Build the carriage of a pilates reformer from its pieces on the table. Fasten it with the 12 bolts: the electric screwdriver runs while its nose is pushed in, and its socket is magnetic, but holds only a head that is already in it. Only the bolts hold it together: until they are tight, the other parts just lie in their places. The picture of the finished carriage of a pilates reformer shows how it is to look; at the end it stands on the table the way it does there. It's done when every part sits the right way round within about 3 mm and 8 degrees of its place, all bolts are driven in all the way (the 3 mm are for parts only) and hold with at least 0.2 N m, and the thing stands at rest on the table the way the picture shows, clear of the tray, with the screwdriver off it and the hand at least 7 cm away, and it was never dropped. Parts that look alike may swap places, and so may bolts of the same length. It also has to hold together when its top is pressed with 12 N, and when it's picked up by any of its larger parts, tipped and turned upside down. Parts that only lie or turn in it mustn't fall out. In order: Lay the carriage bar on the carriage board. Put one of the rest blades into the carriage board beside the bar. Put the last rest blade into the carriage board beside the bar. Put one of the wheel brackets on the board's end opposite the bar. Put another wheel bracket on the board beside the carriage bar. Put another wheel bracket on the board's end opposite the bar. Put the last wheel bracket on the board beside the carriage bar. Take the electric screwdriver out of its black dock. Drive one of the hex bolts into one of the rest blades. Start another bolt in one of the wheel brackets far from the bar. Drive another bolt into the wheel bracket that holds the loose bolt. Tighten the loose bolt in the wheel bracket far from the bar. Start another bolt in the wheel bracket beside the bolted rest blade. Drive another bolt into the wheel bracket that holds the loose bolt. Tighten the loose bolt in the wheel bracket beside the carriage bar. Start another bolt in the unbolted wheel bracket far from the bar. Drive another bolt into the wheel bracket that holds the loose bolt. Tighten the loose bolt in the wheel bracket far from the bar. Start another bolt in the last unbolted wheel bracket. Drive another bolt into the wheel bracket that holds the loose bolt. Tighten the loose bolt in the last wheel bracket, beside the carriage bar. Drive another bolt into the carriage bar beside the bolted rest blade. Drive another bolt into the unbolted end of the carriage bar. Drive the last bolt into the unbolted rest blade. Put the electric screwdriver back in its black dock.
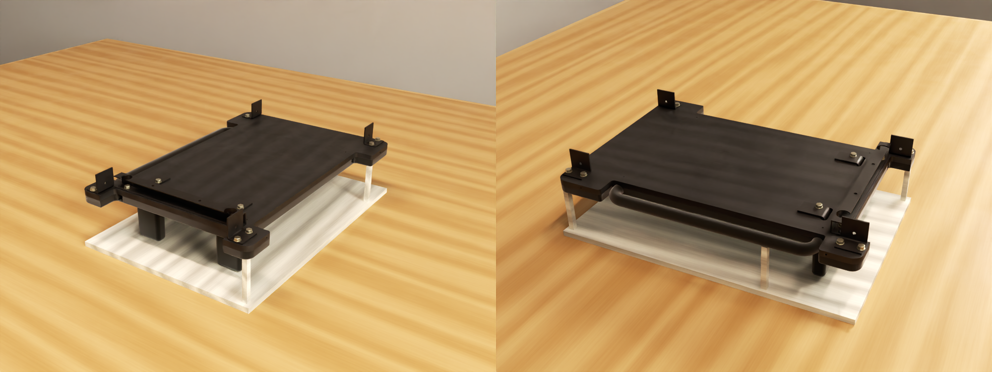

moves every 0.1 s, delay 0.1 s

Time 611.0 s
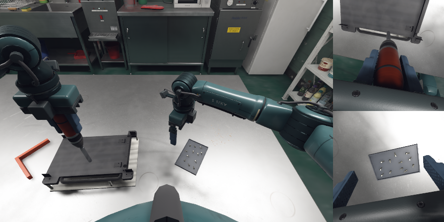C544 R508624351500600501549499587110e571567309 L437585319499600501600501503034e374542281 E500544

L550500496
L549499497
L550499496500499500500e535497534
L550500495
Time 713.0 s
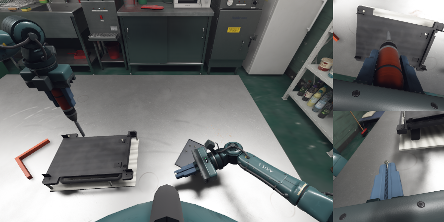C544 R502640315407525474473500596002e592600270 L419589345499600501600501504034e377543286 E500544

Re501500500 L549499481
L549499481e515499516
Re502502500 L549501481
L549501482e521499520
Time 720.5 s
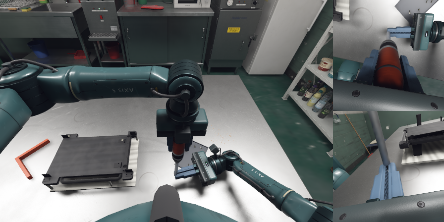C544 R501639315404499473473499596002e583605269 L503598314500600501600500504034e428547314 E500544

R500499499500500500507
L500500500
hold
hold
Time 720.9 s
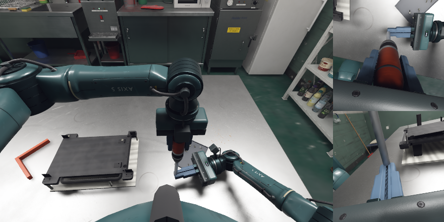C544 R501639315404500473473499596002e583605269 L503597314500600500600500504034e428547314 E500544

hold
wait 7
R500500500500500500514
R500500500500500500510
hold
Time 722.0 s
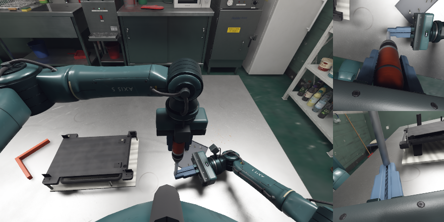C544 R501639315404500473473499596007e583605269 L503598314500600500600500504034e428547314 E500544

hold
hold
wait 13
R502500501 L500498500
R509500503 L497492501
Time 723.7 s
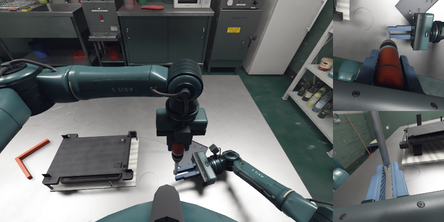C544 R501639315404500473473499596012e583605269 L503598314500600501600500504034e428547314 E500544

R516498507502498500500 L493486503
R512489515508494498500 L481484507
R503480523515489496500 L468484513
R495473529520485494500 L458484516
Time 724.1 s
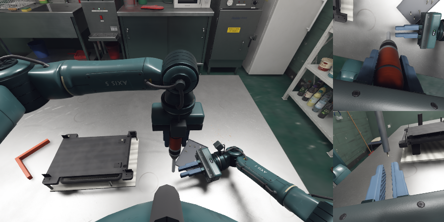C544 R506636320405504468468492594012e583601276 L497592316500600501600500504034e420544313 E500544

R492470532522482492500 L454483516
R492472533523481490500 L454485516
R493476533524481488503 L454486516
R495482529526480487500 L453488516
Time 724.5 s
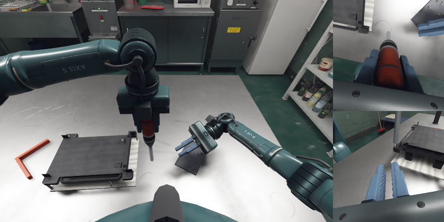C544 R503624333419529449442469575012e574588296 L477586323500600501600500504034e403541307 E500544

R498489524527480487497 L453490516
R502495520527480487500 L453493517
R506501516527480486497 L452495519
R509507511527480484500 L451495519
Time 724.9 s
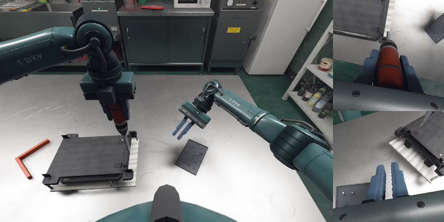C544 R503620343444564447417460538008e567575306 L457583330500600500600500504034e389541298 E500544

R512513505527480483500 L450495517
R516524496527481481500 L450495516
R520533488528481479500 L450496517
R521538483528483482500 L452500518
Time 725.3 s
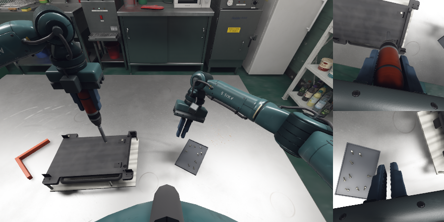C544 R509629344479593468403477497008e573572306 L435581338500600500600500504034e380541289 E500544

R520539481526485487500 L451503519
R514536483520488492500 L452505519
R508532487512492496500 L454506518
R504528493506496499500 L452509518e494499493
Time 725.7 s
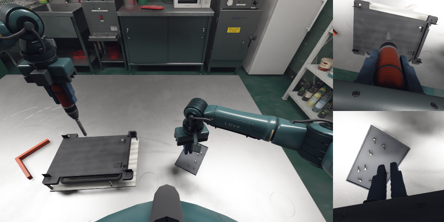C544 R516645337499600500404500473008e582576301 L414583346500600500600500504034e375542283 E500544

R502521498 L452511518
R500512499 L454512517
L459513515
R500500500 L473513510
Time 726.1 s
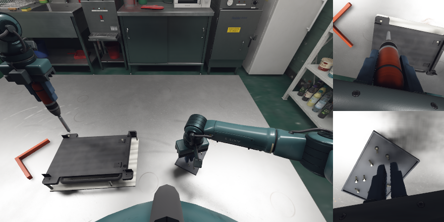C544 R517652336500600503404501471008e582578300 L393588353500600500600500504034e375542282 E500544

L489512505
L498507502
hold
L501499500
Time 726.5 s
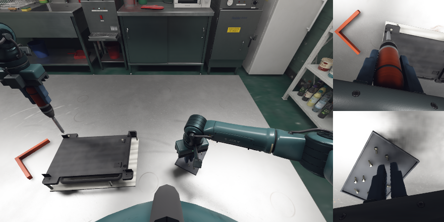C544 R517652336500600503404501471008e582578300 L388592355500600500600500504034e375543282 E500544

hold
hold
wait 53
R500503500 L498501500
R499508499500499500500 L494504502
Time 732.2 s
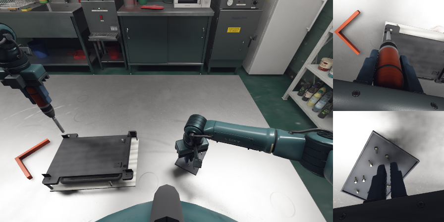C544 R517653336500600503404501471008e582578300 L388593355500600500600500504034e375544282 E500544

R499510498500498500500 L493508502
R499509498 L496511502
R500507499 L498510501
R500505500 L499507500
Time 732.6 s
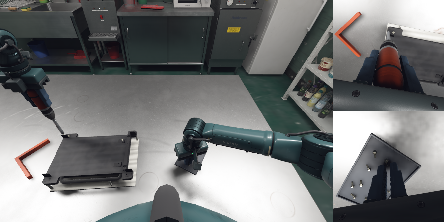C544 R517657335500600503405501469008e581580299 L386597356500600500600500504034e375545283 E500544

R500504500 L500506500
R500504500 L500505500
R500503500
hold
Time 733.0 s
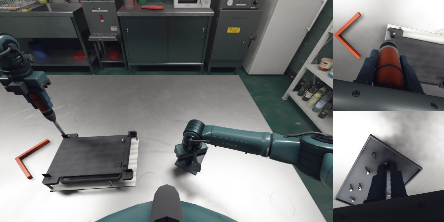C544 R516658336500600503405501469008e580581299 L385599356499600500600501504034e375546283 E500544

L500503500
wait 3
L500502500
hold
L500501500
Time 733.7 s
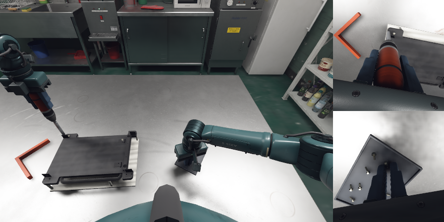C544 R516658336500600503405501469008e580581299 L385599356499600500600501504034e375546283 E500544

L500499500
hold
L500499499
hold
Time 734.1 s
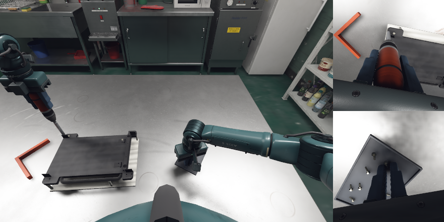C544 R517658335500600503405501469008e580580299 L386599356500600500600500504034e375546283 E500544

hold
L501498500
hold
hold
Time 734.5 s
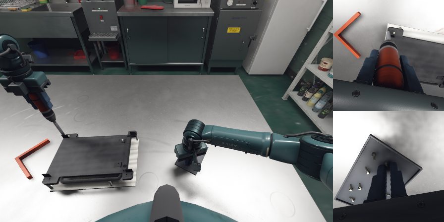C544 R517658335500600503405501469008e580580299 L386599356500600500600500504034e375546282 E500544

L500498501
hold
L500500501
hold
hold
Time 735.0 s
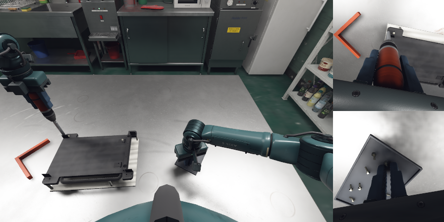C544 R517658336500600503405501469008e580580299 L386599356500600500600500504034e375546283 E500544

hold
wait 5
L501500500
L501500499
L500501499
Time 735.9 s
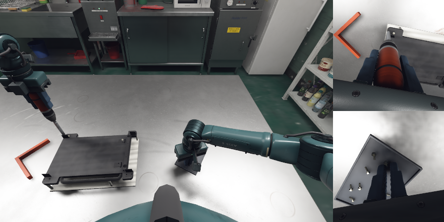C544 R517658336500600503405501469008e580580299 L386599356499600501600501504034e375546283 E500544

L499501499
L499501500
L499501501
hold
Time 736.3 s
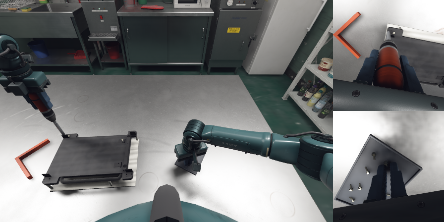C544 R516658336500600503405501469008e580581299 L385599356500600501600500504034e375546282 E500544

L500501502
hold
L501501501
L501501500
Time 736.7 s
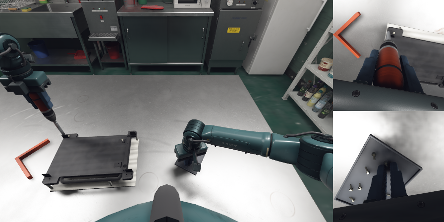C544 R516658336500600503405501469008e580581299 L386599356500600500600500504034e375546283 E500544

L501501499
L500501499
L499501498
L498501499
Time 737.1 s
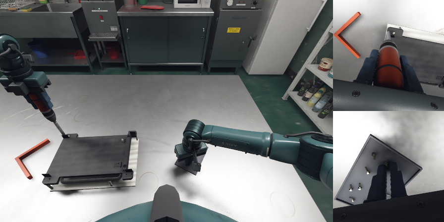C544 R516658336500600503405501469008e580581299 L386599356499600501600500504034e375546282 E500544

L497501501
L499498503
L500498503
L501498502
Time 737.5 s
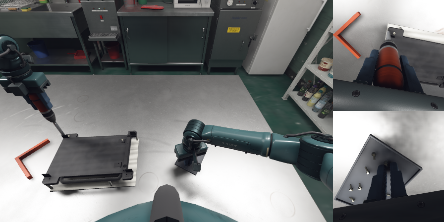C544 R517658336500600503405501469008e580580299 L385599356500600500600500504034e375546283 E500544

L502499501
L502499500
hold
hold
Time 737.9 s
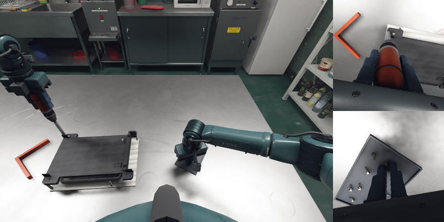C544 R517658336500600503405501469008e580580299 L386599356499600500600501504034e375546283 E500544

hold
L500500500
hold
hold
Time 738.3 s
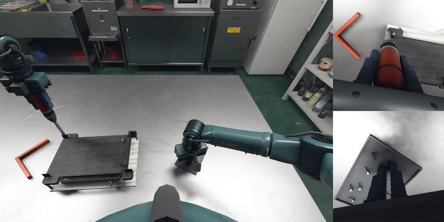C544 R517658336500600503405501469008e580580299 L386600356500600500600500504034e375546283 E500544

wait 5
L500499500
L500500499
L500501499
L500502500
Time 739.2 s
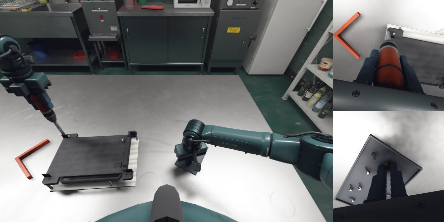C544 R517658336500600503405501469008e580580299 L386600356500600500600500504034e375546282 E500544

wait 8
L500500500
hold
hold
L501499501
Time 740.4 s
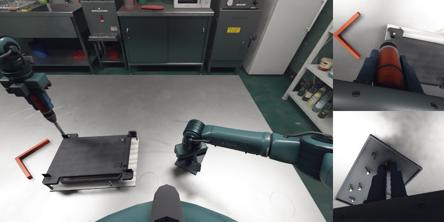C544 R517658336500600503405501469008e580581299 L386600356500600500600500504034e375546283 E500544

L501499500
hold
L500499499
hold
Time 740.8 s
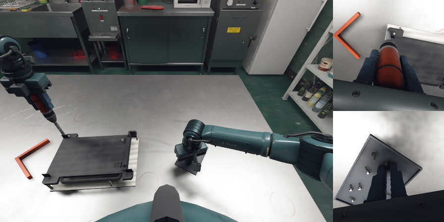C544 R517658336500600503405501469008e580580299 L386600356499600501600501504034e375546282 E500544

L499499500
hold
L499499501
L500499502499500500500
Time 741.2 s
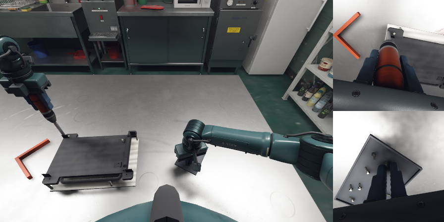C544 R517658336500600503405501469008e580580299 L385600356500600500600500504034e375546282 E500544

L501499501
L502499500
L502499499
hold
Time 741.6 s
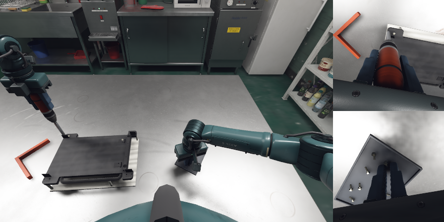C544 R517658336500600503405501469008e580580299 L386600356499600500600501504034e375546283 E500544

L501499499500500499500
L500499499
L499499499
L499499500
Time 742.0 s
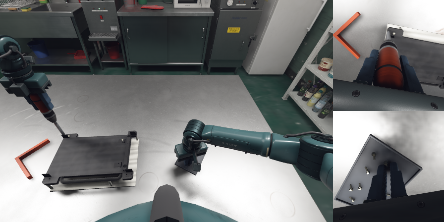C544 R517658336500600503405501469008e580580299 L386600356500600501600500504034e375546282 E500544

L499499501
hold
hold
hold
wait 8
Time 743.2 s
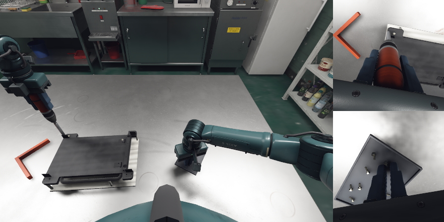C544 R517658336500600503405501469008e580580299 L385600356500600500600500504034e375546283 E500544

L501500500
hold
hold
hold
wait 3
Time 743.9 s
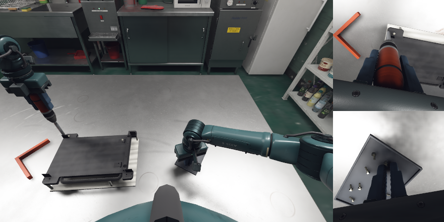C544 R517658336500600503405501469008e580580299 L385600356500600500600500504034e375546283 E500544

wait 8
R500502500500500500497
L500501500
L500502499
L500504499
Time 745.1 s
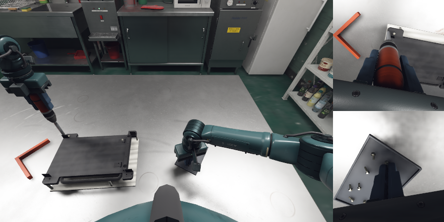C544 R516658336499600503405500469002e580581299 L385600356500600500600500504034e375546283 E500544

L500505499
R501502500500500500497 L500506499
L500506499
R501495500 L500506499
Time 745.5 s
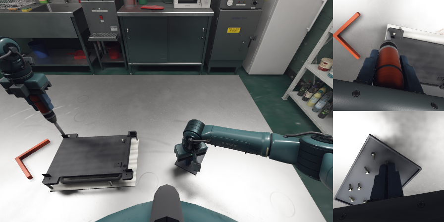C544 R516658336499600503405500469002e580581299 L385601356500600501600500504034e375546282 E500544

R501486499500500500507
R498480497495503502500 L501505499
R496480493488507505500
R494486486478513511500 L500506499
